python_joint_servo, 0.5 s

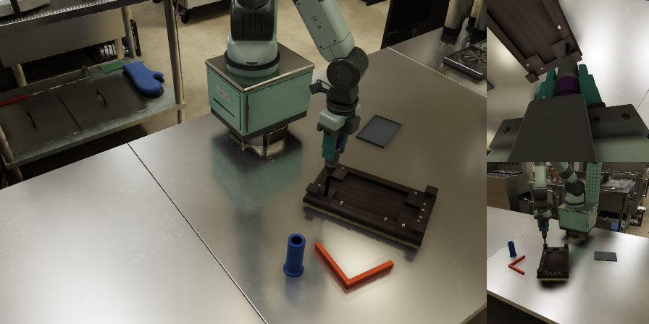R joints 35 34 37 123 -36 35 19, 391 -61 195, -1 0 -100, 17 -99 0, 33. Camera 972 -709 882, -63 42 -65, 56 83 0
arm.servo_j([0.607, 0.586, 0.651, 2.149, -0.631, 0.612, 0.328])
arm.gripper.move(0.033)

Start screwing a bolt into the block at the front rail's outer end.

arm.servo_j([0.614, 0.576, 0.659, 2.150, -0.620, 0.618, 0.321])
arm.gripper.move(0.023)
